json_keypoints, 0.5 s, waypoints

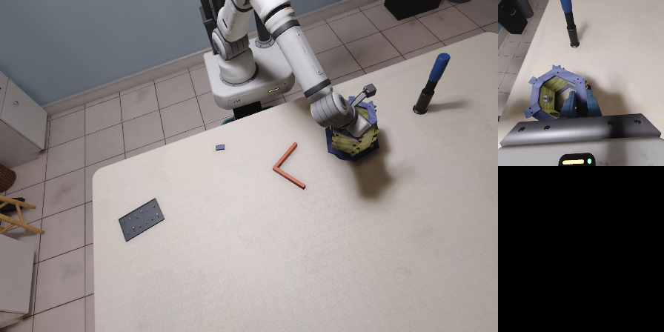R 559 300 178, -20 60 -77, 96 27 -4, 19. Base. Camera 1062 -42 937, -53 -2 -85, 23 96 -17
{"arm": {"points": [582.6, 227.1, 270.1, 539.9, 294.3, 178.2, 577.8, 304.9, 176.8]}, "base": [0.0, 0.0, 0.000]}

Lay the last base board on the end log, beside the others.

{"arm": {"points": [581.8, 237.9, 242.7, 544.8, 313.6, 155.8, 575.0, 321.7, 155.7]}}
